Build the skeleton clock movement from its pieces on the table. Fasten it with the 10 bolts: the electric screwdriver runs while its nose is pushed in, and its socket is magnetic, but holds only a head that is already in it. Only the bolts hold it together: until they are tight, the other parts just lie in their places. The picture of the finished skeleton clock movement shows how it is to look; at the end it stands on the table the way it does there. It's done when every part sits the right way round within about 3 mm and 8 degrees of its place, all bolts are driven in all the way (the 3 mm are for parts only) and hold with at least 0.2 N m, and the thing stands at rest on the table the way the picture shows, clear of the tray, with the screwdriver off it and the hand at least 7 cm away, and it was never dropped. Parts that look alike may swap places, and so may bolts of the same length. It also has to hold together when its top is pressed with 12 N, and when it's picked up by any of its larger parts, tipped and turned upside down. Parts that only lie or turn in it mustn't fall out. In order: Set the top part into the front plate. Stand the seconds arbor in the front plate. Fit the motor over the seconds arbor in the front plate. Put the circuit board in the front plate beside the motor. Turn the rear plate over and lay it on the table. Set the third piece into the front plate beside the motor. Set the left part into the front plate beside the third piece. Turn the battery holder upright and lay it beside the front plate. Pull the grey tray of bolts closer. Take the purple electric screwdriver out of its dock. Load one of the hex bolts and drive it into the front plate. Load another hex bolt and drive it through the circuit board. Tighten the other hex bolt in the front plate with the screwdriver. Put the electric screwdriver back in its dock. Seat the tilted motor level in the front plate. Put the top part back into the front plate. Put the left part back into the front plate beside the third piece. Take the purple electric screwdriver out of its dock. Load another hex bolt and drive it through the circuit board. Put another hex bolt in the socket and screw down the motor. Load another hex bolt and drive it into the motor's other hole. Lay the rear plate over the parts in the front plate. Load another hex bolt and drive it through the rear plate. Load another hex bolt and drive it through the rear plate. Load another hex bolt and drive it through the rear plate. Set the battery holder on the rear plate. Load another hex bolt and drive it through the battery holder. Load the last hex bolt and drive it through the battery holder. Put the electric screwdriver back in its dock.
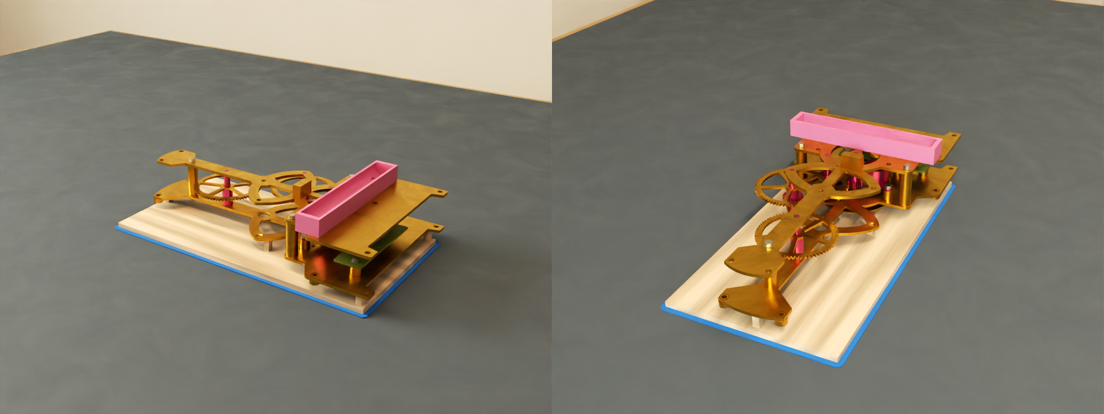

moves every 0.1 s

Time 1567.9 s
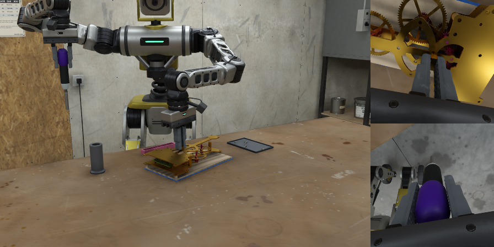C514 R395537581500600500403500476034e349496635 L496598543505600504431506428007e541541595

hold
hold
hold
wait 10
L500499500499500501500
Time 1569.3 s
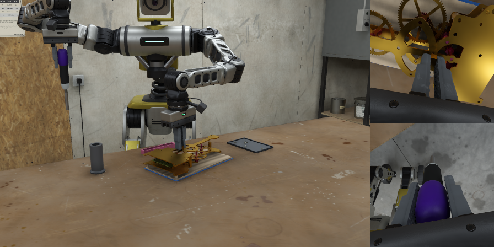C514 R395537581500600500403500476034e349496635 L496598543505600505431507428007e541541595

hold
L501499500498500501500
L500500500498500502500
L500500500498500502500
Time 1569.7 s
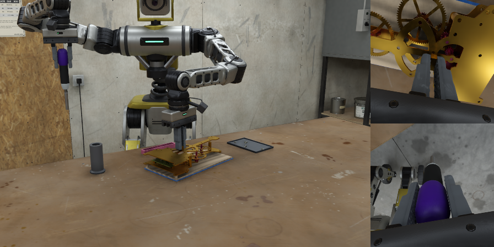C514 R395537581500600500403500476034e349496635 L496598543503600502431504428007e543541596

L500500501499500502500
L500499501499500501500
hold
L500499500
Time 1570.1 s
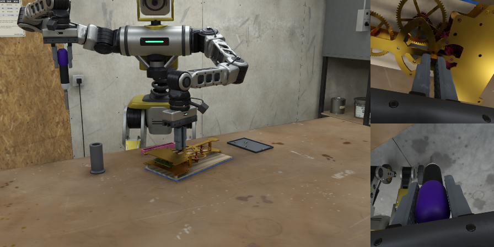C514 R395537581500600500403500476034e349496635 L496598543501600501431501427007e544542597

hold
hold
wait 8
L500499500500500499500
hold
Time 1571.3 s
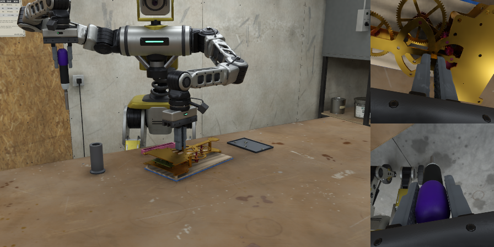C514 R395537581500600500403500476034e349496635 L496598543501600501431502428007e543542596

hold
L500499500499500501500
L500499500498500502500
L500500500
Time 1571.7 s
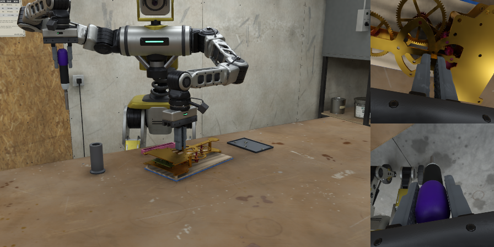C514 R395537581500600500403500476034e349496635 L496598543501600501431501428007e544542597

L500500500498500501500
hold
L500500500499500501500
hold
